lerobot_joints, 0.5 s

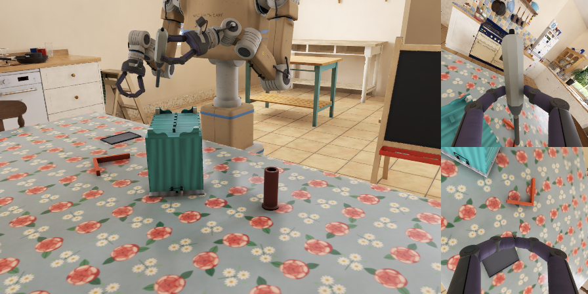R joints 15 3 -26 115 11 -103 41, 423 -156 208, 41 9 -91, 84 -42 34, 0, tips 0 -7 129, 0 7 130. L joints 16 9 0 122 -39 -52 166, 541 192 400, 92 -32 -22, -12 -78 62, 23, tips 0 21 145, 0 -19 146. Torso joints 606. Base. Camera 1268 1015 494, -72 -61 -33, -64 77 -1
{"right_j1.pos": 14.7, "right_j2.pos": 2.6, "right_j3.pos": -26.2, "right_j4.pos": 115.1, "right_j5.pos": 10.5, "right_j6.pos": -103.3, "right_j7.pos": 41.0, "right_grip.pos": 0, "right_thumb_x.pos": 0.0, "right_thumb_y.pos": -6.8, "right_thumb_z.pos": 129.4, "right_index_x.pos": 0.0, "right_index_y.pos": 6.5, "right_index_z.pos": 129.9, "left_j1.pos": 16.3, "left_j2.pos": 9.2, "left_j3.pos": 0.0, "left_j4.pos": 122.1, "left_j5.pos": -38.5, "left_j6.pos": -51.8, "left_j7.pos": 165.5, "left_grip.pos": 18, "left_thumb_x.pos": 0.0, "left_thumb_y.pos": 20.6, "left_thumb_z.pos": 145.1, "left_index_x.pos": 0.0, "left_index_y.pos": -19.2, "left_index_z.pos": 146.0, "t1.pos": 605.9, "forward.pos": 0.0, "left.pos": 0.0, "turn_left.pos": 0.0}

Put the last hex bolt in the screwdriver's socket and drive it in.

{"right_j1.pos": 25.9, "right_j2.pos": 2.4, "right_j3.pos": -41.9, "right_j4.pos": 112.4, "right_j5.pos": 11.9, "right_j6.pos": -101.6, "right_j7.pos": 66.4, "right_grip.pos": 0, "right_thumb_x.pos": 0.0, "right_thumb_y.pos": -3.3, "right_thumb_z.pos": 127.4, "right_index_x.pos": 0.0, "right_index_y.pos": -0.3, "right_index_z.pos": 125.8, "left_j1.pos": 12.5, "left_j2.pos": -9.4, "left_j3.pos": -4.7, "left_j4.pos": 116.8, "left_j5.pos": -23.4, "left_j6.pos": -57.5, "left_j7.pos": 154.8, "left_grip.pos": 7, "left_thumb_x.pos": 0.0, "left_thumb_y.pos": -4.6, "left_thumb_z.pos": 134.0, "left_index_x.pos": 0.0, "left_index_y.pos": 19.5, "left_index_z.pos": 123.7, "t1.pos": 606.3, "forward.pos": 0.0, "left.pos": 0.0, "turn_left.pos": 0.0}
